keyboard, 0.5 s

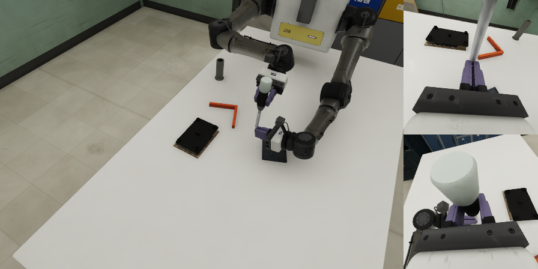R 207 609 709, -47 41 -78, -86 0 51, 31. L 217 767 701, -79 22 57, 58 0 81, 2. Base. Camera 865, 0 74 67, 100 0 0

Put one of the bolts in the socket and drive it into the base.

R> d3 f1 x31 L> z3
